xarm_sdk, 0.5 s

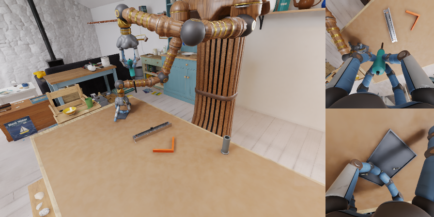R 569 -538 4, 4 -7 -100, 50 -86 9, 4, tips 0 -11 162, 146 0 157, 0 12 163, -146 0 157. L 606 -214 502, -4 -9 -100, -19 98 -8, 29, tips 0 22 177, 23 -4 179, -3 -26 180, -24 2 176. Base. Camera 1161 658 737, -59 -65 -49, -71 70 -7
right.set_servo_cartesian([568.8, -538.0, 3.7, 175.1, 0.0, 29.9])
right.set_gripper_position(16)
right.move_thumb(0.0, -11.3, 162.1)
right.move_index(145.7, 0.0, 157.2)
right.move_middle(0.4, 11.8, 162.7)
right.move_ring(-145.9, 0.0, 157.3)
left.set_servo_cartesian([606.2, -214.5, 501.7, -175.5, -3.3, -169.2])
left.set_gripper_position(125)
left.move_thumb(0.0, 22.5, 176.9)
left.move_index(23.4, -4.1, 178.7)
left.move_middle(-3.0, -25.9, 179.5)
left.move_ring(-24.4, 1.6, 175.8)
base.move(0.0, 0.0, 0.0)

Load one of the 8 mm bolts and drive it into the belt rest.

right.set_servo_cartesian([567.5, -536.6, 3.5, 175.1, 0.1, 29.9])
right.set_gripper_position(0)
right.move_thumb(0.0, -7.4, 163.2)
right.move_index(145.6, 0.0, 157.6)
right.move_middle(0.4, 6.8, 162.7)
right.move_ring(-146.2, 0.0, 157.0)
left.set_servo_cartesian([606.3, -214.5, 502.6, -175.4, -3.3, -169.1])
left.set_gripper_position(61)
left.move_thumb(-1.0, -7.1, 157.1)
left.move_index(-16.5, -2.7, 149.7)
left.move_middle(-2.4, 16.5, 151.2)
left.move_ring(19.6, 1.5, 139.8)
